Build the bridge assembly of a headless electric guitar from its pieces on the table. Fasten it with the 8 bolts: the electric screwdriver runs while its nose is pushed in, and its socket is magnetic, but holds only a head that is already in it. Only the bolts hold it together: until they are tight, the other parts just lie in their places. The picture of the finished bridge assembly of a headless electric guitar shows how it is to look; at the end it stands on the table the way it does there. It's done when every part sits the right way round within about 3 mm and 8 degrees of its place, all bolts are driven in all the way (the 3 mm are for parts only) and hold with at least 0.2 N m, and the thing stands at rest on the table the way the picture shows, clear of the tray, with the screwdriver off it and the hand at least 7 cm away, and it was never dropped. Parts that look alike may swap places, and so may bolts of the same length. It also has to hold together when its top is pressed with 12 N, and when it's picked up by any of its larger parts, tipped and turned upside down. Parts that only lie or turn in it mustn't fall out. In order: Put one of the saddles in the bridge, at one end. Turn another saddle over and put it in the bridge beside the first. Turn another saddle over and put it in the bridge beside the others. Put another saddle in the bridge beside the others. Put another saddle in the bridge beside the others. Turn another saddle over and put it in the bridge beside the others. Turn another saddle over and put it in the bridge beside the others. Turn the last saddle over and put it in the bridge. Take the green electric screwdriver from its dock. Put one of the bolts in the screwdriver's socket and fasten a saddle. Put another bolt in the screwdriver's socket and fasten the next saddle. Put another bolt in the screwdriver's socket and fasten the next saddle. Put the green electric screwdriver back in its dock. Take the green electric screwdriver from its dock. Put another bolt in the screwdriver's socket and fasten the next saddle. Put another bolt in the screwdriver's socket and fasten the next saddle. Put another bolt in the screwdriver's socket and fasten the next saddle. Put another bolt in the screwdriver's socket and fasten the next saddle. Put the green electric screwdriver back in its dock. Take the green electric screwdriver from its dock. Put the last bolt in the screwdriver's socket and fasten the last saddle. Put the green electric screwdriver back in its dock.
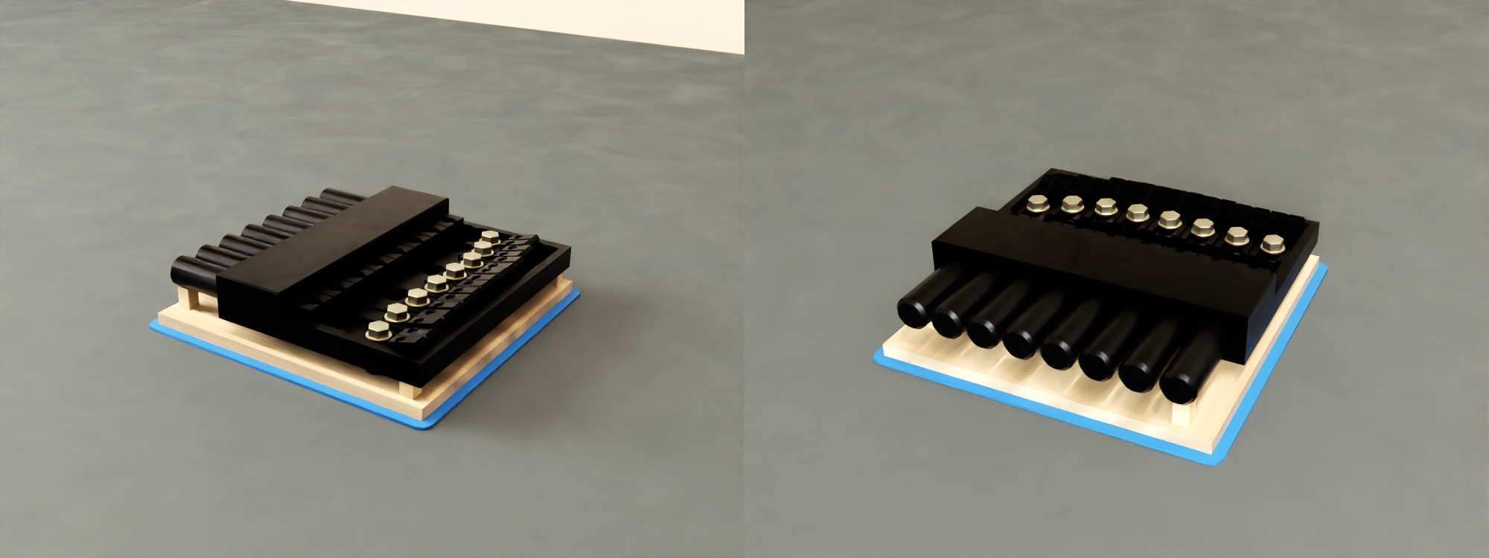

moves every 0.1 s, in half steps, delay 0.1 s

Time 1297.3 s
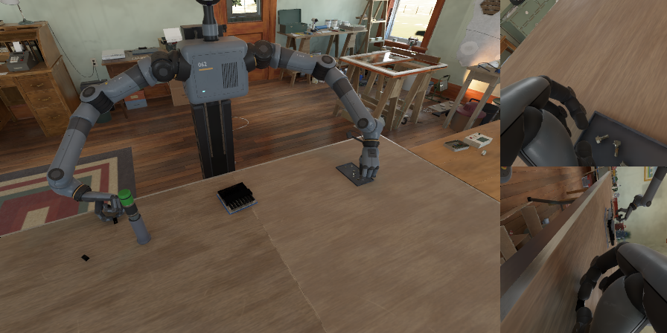C537 R368679409539573445588487546001t516532608i525556608m506545564r486542556e345592488 L619674460500600500514500599005t517469608i525439609m506456575r487460567e584581545

hold
Rt501504499
hold
hold
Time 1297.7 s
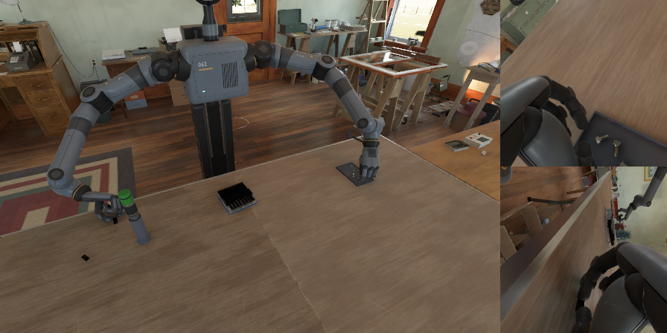C537 R368678409539573445588487546001t517532608i525556608m506545564r486542556e345592488 L619674460500600500514500599005t517469608i525439609m506456575r487460567e584581545

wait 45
Rt500504499
hold
hold
hold
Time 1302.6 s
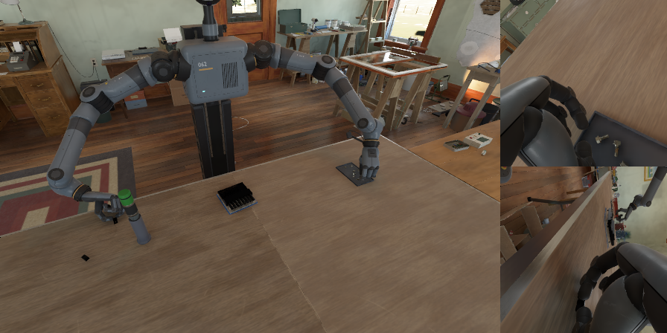C537 R368678409539573445588487546001t517532608i525556609m506545564r486542556e345592488 L619674460500600500514500599005t517469608i525439609m506456575r487460567e584581545

hold
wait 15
Rt501504498
hold
hold
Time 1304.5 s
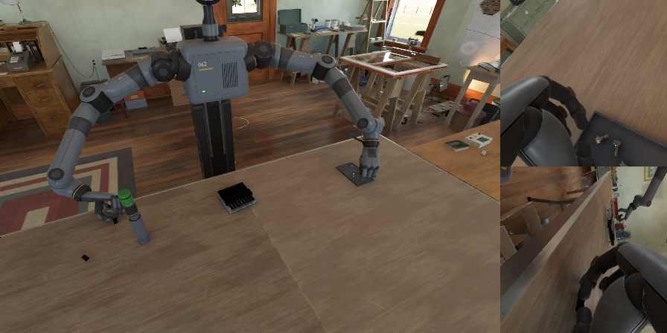C537 R368678409539573445588487546001t516533608i525556609m506545564r486542556e345592488 L619674460500600500514500599005t517469608i525439609m506456575r487460567e584581545

hold
Rt501504499
hold
hold
hold
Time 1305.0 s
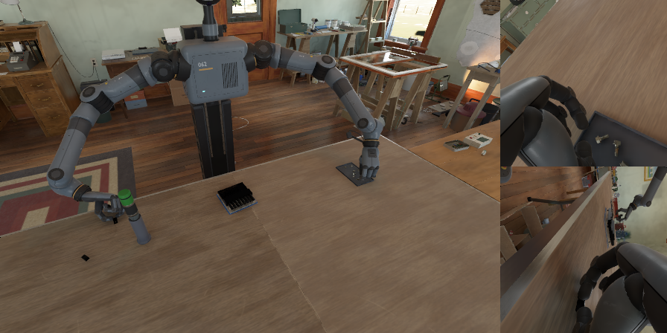C537 R368678409539573445588487546001t517533608i525556609m506545564r486542556e345592488 L619674460500600500514500599005t517469608i525439609m506456575r487460567e584581545

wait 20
Rt502504499
hold
hold
hold
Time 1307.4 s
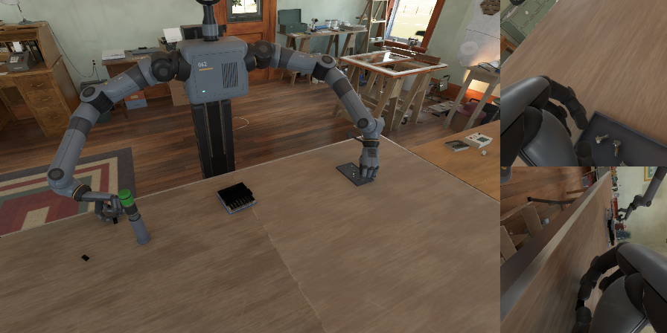C537 R368678409539573445588487546001t517532608i525556609m506545564r486542556e345592488 L619674460500600500514500599005t517469608i525439609m506456575r487460567e584581545

hold
hold
hold
hold
hold
hold
Rt501504498
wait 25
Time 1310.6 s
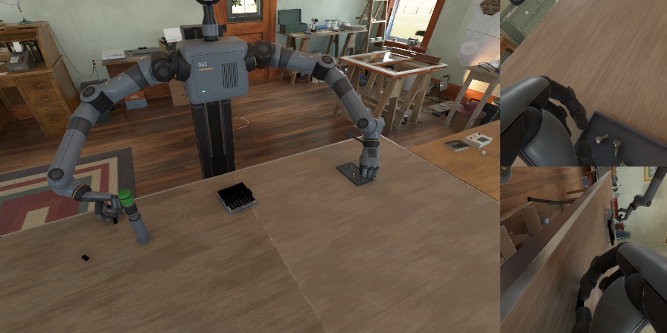C537 R368678409539573445588487546001t517532608i525556609m506545564r486542556e345592488 L619674460500600500514500599005t517469608i525439609m506456575r487460567e584581545

hold
Rt500504499
hold
hold
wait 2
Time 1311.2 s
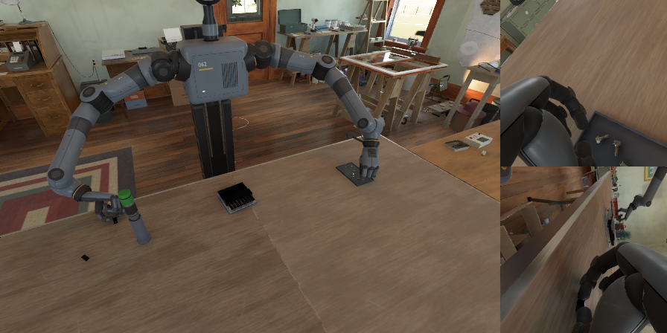C537 R368678409539573445588487546001t517533608i525556609m506545564r486542556e345592488 L619674460500600500514500599005t517469608i525439609m506456575r487460567e584581545

hold
Rt501504499
hold
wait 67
Rt502504498
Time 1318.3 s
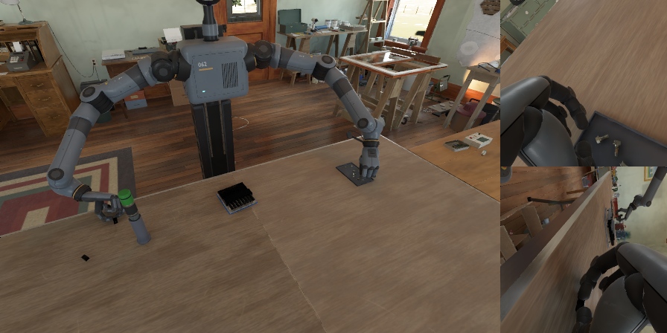C537 R368678409539573445588487546001t517533608i525556609m506545564r486542556e345592488 L619674460500600500514500599005t517469608i525439609m506456575r487460567e584581545

hold
hold
Rt501504499
hold
hold
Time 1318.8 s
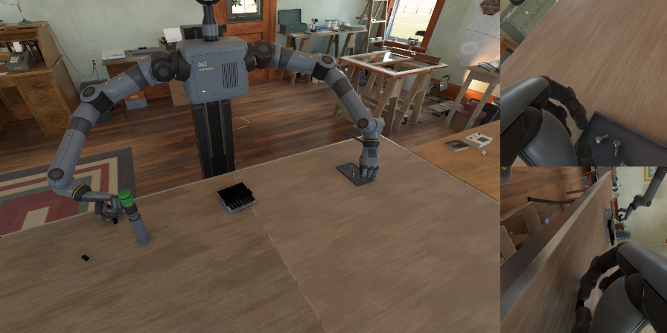C537 R368678409539573445588487546001t517532608i525556609m506545564r486542556e345592488 L619674460500600500514500599005t517469608i525439609m506456575r487460567e584581545

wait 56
Rt500504498
hold
Rt500504499
hold
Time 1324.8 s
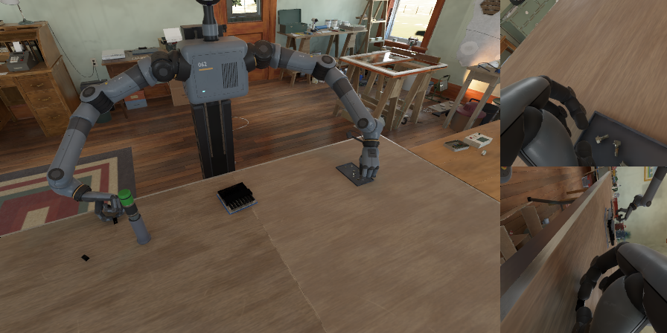C537 R368678409539573445588487546001t517533607i525556609m506545564r486542556e345592488 L619674460500600500514500599005t517469608i525439609m506456575r487460567e584581545

hold
hold
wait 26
Rt502504498
hold
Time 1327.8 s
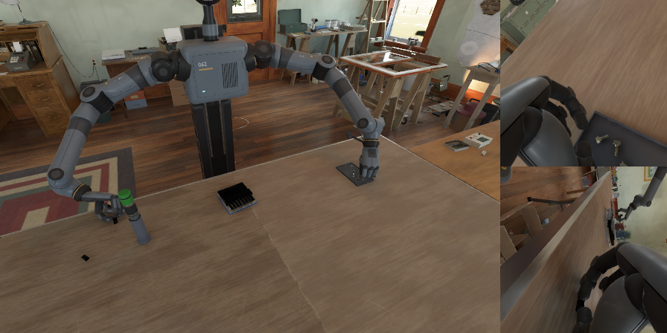C537 R368678409539573445588487546001t516533608i525556609m506545564r486542556e345592488 L619674460500600500514500599005t517469608i525439609m506456575r487460567e584581545

hold
Rt501504499
hold
hold
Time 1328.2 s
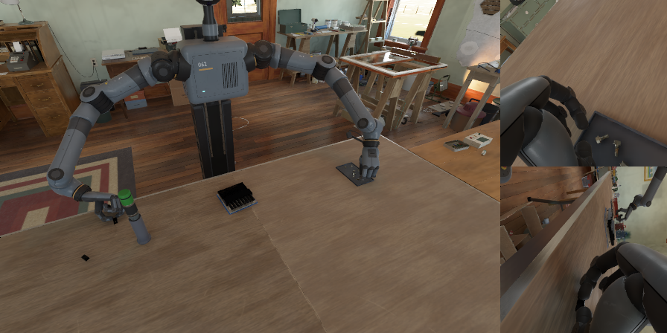C537 R368678409539573445588487546001t517532608i525556609m506545564r486542556e345592488 L619674460500600500514500599005t517469608i525439609m506456575r487460567e584581545

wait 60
Rt500504499
hold
hold
hold
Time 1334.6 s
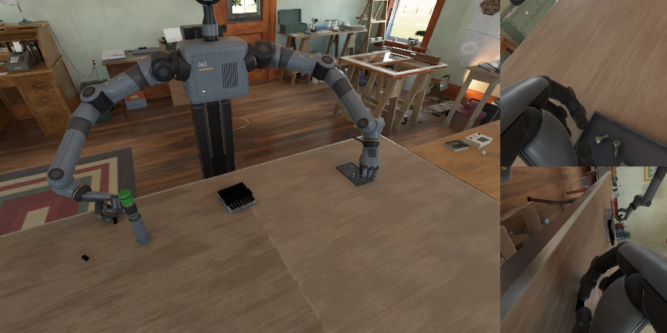C537 R368678409539573445588487546001t517533608i525556609m506545564r486542556e345592488 L619674460500600500514500599005t517469608i525439609m506456575r487460567e584581545

hold
hold
Rt501504499
hold
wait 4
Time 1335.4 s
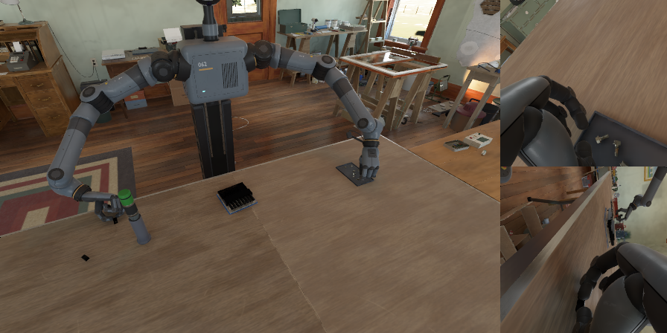C537 R368678409539573445588487546001t517533608i525556609m506545564r486542556e345592488 L619674460500600500514500599005t517469608i525439609m506456575r487460567e584581545

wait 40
Rt502504498
hold
hold
Rt501504499
hold
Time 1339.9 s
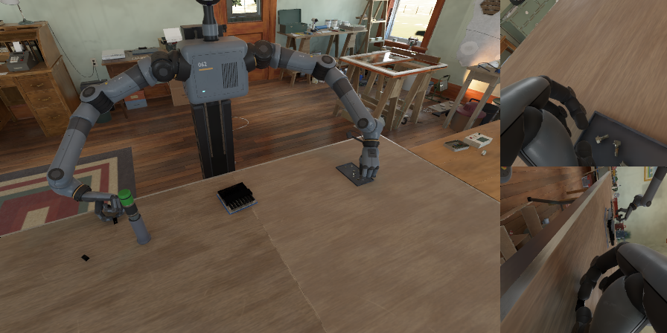C537 R368678409539573445588487546001t517532608i525556609m506545564r486542556e345592488 L619674460500600500514500599005t517469608i525439609m506456575r487460567e584581545

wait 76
Rt500504498
hold
hold
Rt501504499
hold
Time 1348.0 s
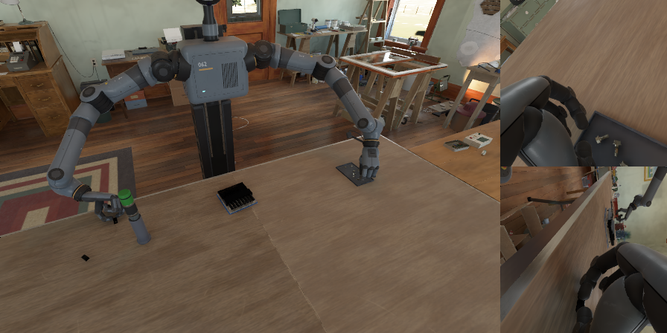C537 R368678409539573445588487546001t516533607i525556609m506545564r486542556e345592488 L619674460500600500514500599005t517469608i525439609m506456575r487460567e584581545

hold
hold
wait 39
R500498500
R500494500
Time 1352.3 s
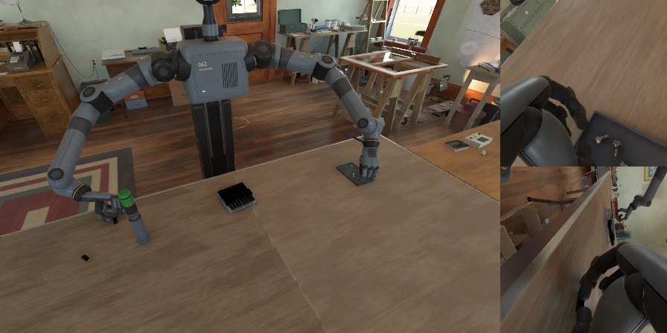C537 R368678409539573445588487546001t517533608i525556609m506545564r486542556e345592488 L619674460500600500514500599005t517469608i525439609m506456575r487460567e584581545

R500490500e496500509
R502484501
R502480501e494496513
R500472500
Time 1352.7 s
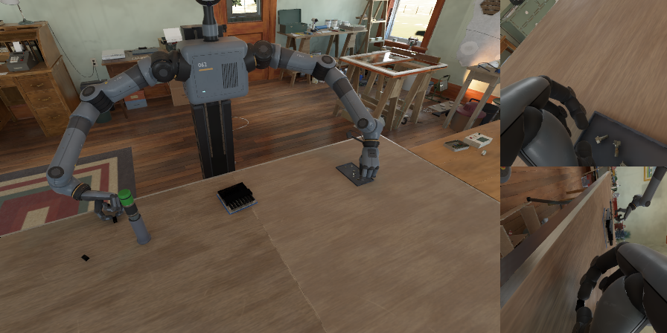C537 R368677409539574445588487546001t517533608i525556609m506545564r486542556e344592489 L619674460500600500514500599005t517469608i525439609m506456575r487460567e584581545

R499468502e491494520
R503454503500498500500e489494526
R508442508502494501500e487488529
R518420514507484505500e486478527
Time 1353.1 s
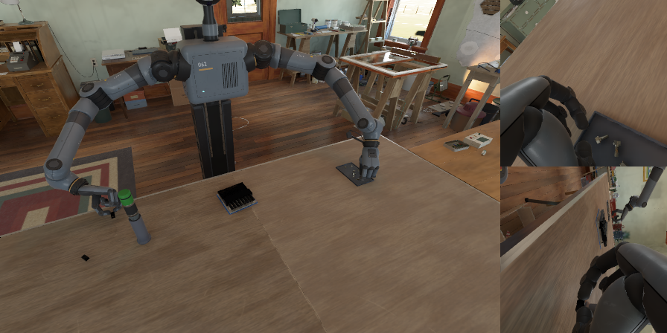C537 R368669410540574445588487546001t517533608i525556609m506545564r486542556e342590494 L619674460500600500514500599005t517469608i525439609m506456575r487460567e584581545

R528410521511476509500
R534418522514472513500
R537434521514468513500
R538446517514468513500
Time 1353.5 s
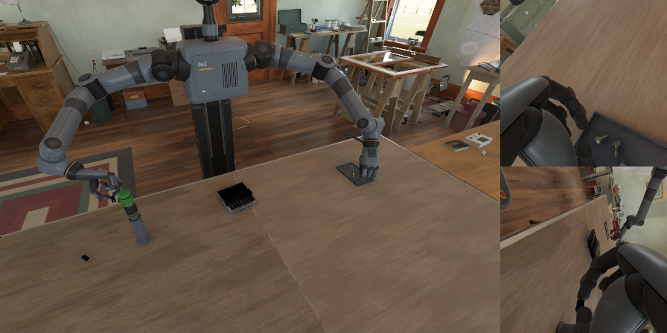C537 R373652414542580457581489558001t517533608i525556609m506545564r486542556e339581496 L619674460500600500514500599005t517469608i525439609m506456575r487460567e584581545

R540454513513468515500
R537462514512468516500
R538466513511468516500
R539474511510468517500
